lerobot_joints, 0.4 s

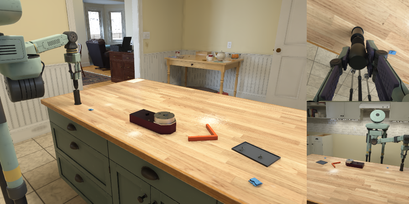R joints -85 102 81 74 81 102 -18, 634 435 949, 0 0 -100, 45 -89 0, 30. Torso joints 621. Base. Camera 4 -860 1222, 69 65 -32, 68 -73 -1
{"j1.pos": -84.9, "j2.pos": 101.5, "j3.pos": 80.9, "j4.pos": 74.4, "j5.pos": 81.3, "j6.pos": 101.9, "j7.pos": -18.3, "grip.pos": 25, "t1.pos": 620.7, "forward.pos": 0.0, "left.pos": 0.0, "turn_left.pos": 0.0}

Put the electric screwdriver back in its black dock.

{"j1.pos": -85.5, "j2.pos": 100.4, "j3.pos": 81.6, "j4.pos": 75.7, "j5.pos": 81.9, "j6.pos": 100.7, "j7.pos": -18.7, "grip.pos": 0, "t1.pos": 620.8, "forward.pos": 0.0, "left.pos": 0.0, "turn_left.pos": 0.0}
